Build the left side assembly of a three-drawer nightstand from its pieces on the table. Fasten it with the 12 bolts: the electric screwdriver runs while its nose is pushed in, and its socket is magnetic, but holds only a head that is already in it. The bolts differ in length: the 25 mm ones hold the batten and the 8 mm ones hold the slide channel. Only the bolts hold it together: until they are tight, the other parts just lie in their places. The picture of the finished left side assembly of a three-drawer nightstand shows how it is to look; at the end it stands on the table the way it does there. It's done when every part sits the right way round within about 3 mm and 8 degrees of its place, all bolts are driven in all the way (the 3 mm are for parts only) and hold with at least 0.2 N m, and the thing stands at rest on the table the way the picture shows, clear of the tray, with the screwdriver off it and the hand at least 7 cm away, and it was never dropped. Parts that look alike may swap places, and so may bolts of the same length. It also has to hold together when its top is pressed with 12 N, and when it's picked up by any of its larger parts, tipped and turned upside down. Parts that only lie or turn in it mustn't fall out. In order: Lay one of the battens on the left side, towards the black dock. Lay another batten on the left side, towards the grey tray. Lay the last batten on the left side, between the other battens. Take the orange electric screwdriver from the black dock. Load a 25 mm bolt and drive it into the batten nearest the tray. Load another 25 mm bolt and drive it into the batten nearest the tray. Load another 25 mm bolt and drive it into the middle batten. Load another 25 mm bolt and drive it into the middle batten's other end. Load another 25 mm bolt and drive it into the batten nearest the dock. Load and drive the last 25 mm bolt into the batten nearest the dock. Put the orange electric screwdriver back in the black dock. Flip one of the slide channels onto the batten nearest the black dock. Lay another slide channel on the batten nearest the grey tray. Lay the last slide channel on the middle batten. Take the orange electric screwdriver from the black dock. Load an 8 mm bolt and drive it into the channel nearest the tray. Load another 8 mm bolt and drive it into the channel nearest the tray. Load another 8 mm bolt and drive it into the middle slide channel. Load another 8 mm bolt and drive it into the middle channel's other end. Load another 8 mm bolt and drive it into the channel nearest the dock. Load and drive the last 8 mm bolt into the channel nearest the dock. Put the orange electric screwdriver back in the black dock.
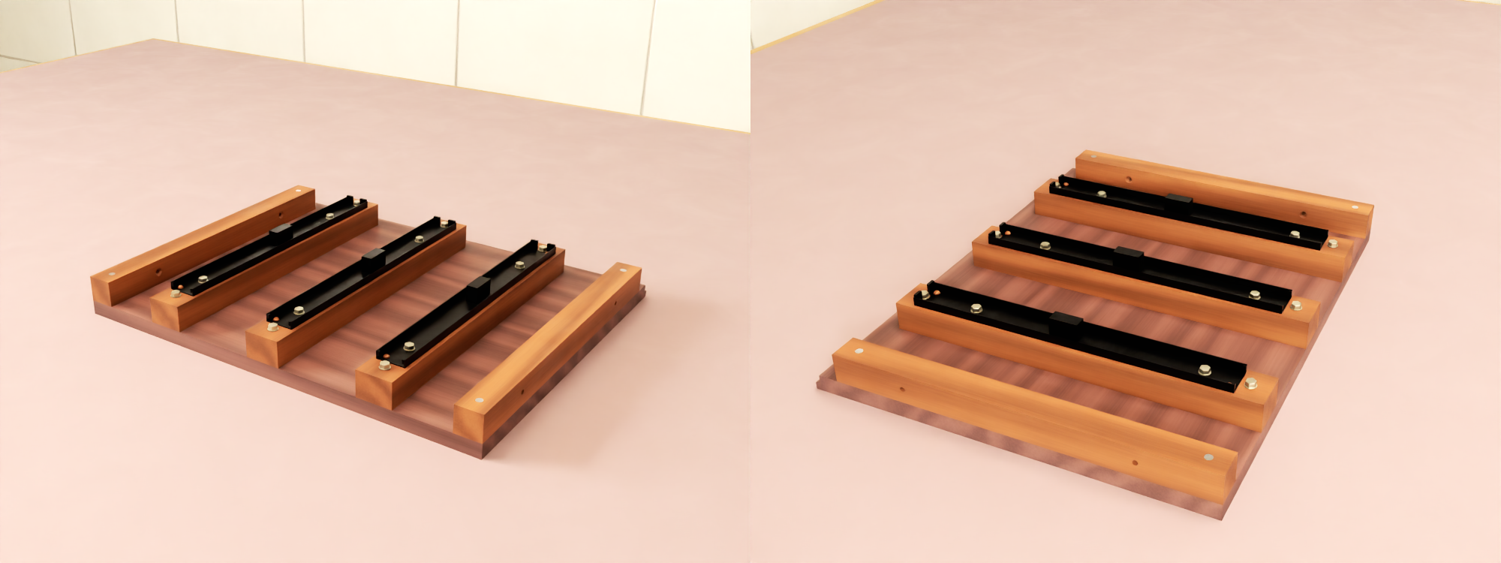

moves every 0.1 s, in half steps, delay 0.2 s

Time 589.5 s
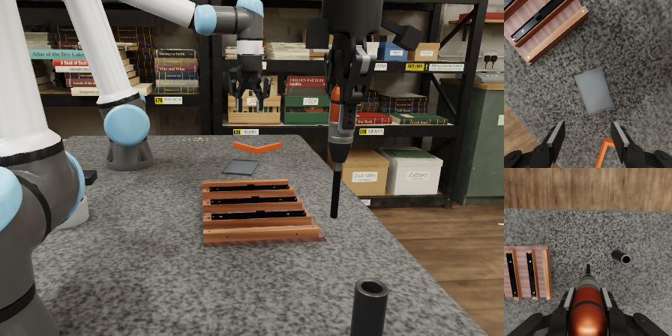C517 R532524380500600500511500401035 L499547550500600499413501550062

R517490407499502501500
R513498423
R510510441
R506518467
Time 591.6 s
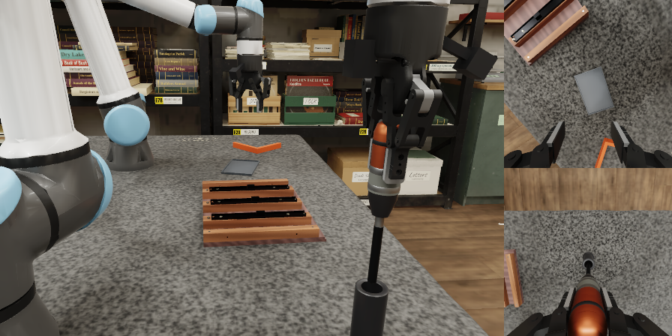C517 R537532351499600500509500400035 L499547550500600499413501550062

R500572500
R499568501
R499556501
R500538500
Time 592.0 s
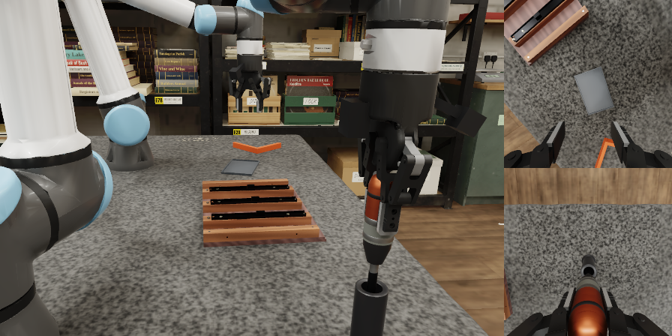C517 R537548351499600500509500400035 L499547550500600499413501550062

R500522500
R499516499
R500508500
R499504501500500500528
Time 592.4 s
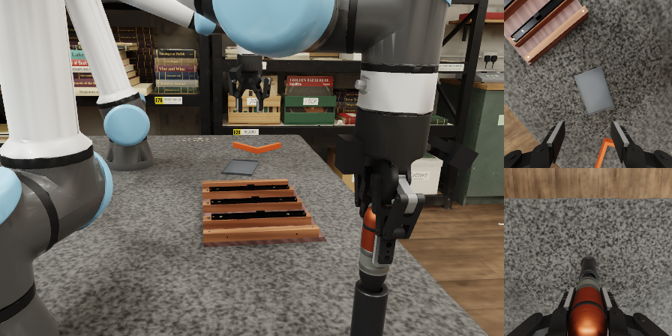C517 R537556351499600499509500400035 L499547550500600499413501550062

R500502503
hold
R500500500
hold
